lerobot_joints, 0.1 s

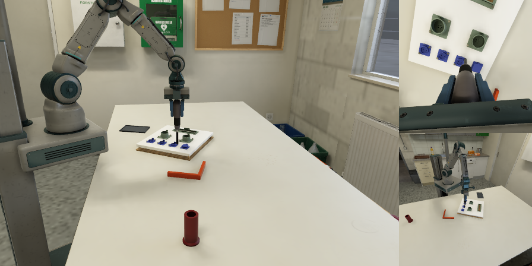R joints -11 32 -33 113 25 42 -90, 502 -123 184, 0 0 -100, 80 -60 0, 34. Torso joints 547. Base. Camera -253 -1186 569, 60 72 -34, 77 -64 2
{"j1.pos": -10.8, "j2.pos": 31.7, "j3.pos": -32.9, "j4.pos": 113.3, "j5.pos": 24.9, "j6.pos": 42.2, "j7.pos": -90.0, "grip.pos": 31, "t1.pos": 546.7, "forward.pos": 0.0, "left.pos": 0.0, "turn_left.pos": 0.0}

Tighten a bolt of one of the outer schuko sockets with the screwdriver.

{"j1.pos": -10.6, "j2.pos": 32.0, "j3.pos": -32.6, "j4.pos": 113.5, "j5.pos": 25.3, "j6.pos": 41.5, "j7.pos": -90.3, "grip.pos": 22, "t1.pos": 546.5, "forward.pos": 0.0, "left.pos": 0.0, "turn_left.pos": 0.0}
